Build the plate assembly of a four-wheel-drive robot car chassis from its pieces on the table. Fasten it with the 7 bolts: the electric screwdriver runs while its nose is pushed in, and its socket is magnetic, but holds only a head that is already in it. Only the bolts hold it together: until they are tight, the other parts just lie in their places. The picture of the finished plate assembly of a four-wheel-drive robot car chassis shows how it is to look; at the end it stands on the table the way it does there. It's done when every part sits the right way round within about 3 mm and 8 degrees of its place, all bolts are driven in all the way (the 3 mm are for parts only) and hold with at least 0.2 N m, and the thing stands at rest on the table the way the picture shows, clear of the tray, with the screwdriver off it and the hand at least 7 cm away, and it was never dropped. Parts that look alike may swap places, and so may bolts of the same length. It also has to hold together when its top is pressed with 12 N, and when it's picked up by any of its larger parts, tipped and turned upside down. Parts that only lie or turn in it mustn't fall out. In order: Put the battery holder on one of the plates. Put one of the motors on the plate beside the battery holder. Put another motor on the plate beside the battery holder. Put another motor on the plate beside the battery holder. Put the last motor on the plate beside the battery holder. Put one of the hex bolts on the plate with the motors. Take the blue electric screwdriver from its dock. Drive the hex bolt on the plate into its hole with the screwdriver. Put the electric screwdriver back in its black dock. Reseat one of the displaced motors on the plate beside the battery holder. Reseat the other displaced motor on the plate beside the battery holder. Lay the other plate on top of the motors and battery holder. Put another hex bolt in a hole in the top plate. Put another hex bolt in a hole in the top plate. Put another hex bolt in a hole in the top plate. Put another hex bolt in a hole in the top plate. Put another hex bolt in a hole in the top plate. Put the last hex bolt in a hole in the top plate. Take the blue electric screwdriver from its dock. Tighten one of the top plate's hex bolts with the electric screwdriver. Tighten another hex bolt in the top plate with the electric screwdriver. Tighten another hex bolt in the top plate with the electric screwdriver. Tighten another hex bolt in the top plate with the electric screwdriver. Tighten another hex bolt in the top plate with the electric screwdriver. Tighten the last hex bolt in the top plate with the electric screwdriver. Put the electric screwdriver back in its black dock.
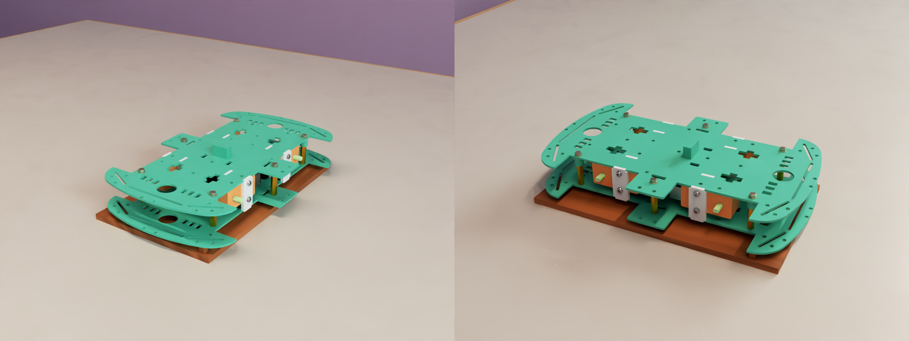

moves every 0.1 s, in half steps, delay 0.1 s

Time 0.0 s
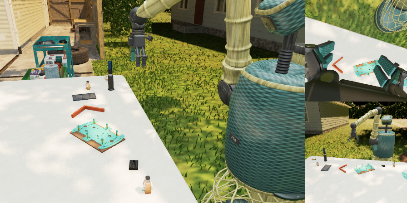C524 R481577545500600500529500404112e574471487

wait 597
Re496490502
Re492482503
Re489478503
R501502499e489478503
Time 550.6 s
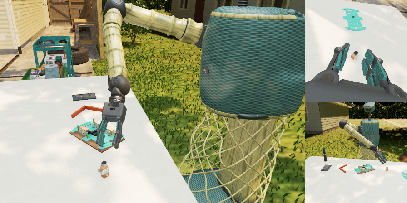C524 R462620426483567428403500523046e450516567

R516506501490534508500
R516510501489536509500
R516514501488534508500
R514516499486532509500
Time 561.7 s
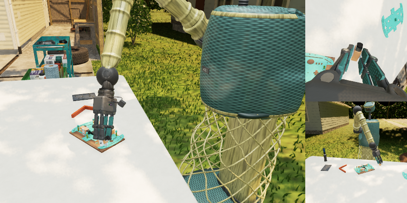C524 R453621440498588452451457424025e481471530

R492498515505464507500
R495498512502464507500
R495496512502464507500
R495498514502464507500
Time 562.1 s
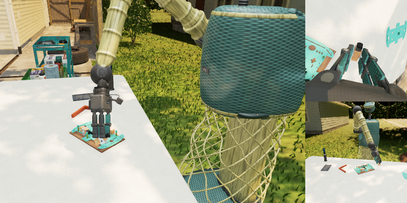C524 R452621442506589455475458413025e479472532

R494500516503464506500
R494500516502464507500
R492500515499464507500
R494500513499464507500
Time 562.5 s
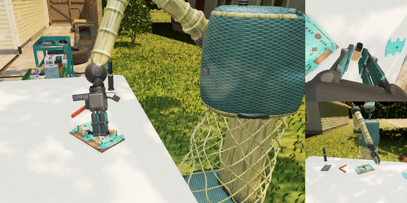C524 R450620446513590459502458409025e476474536

R492500515499464507500
R494498513496464507500
R494500513496466507500
R492502515496466507500
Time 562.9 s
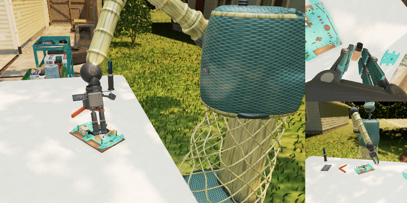C524 R449620449518590461529457414025e472476541

R492500515496464507500
R492498515495464506500
R492500515495464506500
R492502515493466507500
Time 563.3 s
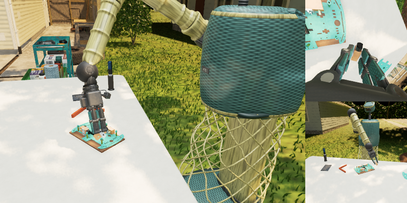C524 R447621452524590464552457426025e468480547

R494502513492464509500
R494500513492464509500
R494502513492466509500
R494502513492466509500
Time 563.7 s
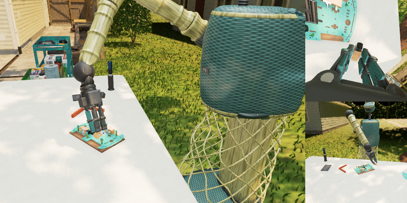C524 R446621455527590466572457446025e464484553

R495500514490466508500
R495500514490466508500
R494502513490466508500
R494502513492466509500
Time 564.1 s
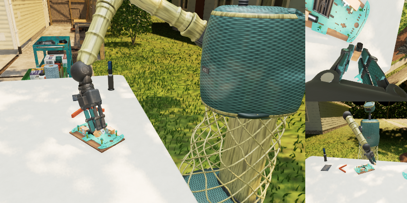C524 R445621458530589467586459469025e461489559

R491500513489466509500
R494500513489466509500
R492504515489466509500
R494504513489466509500
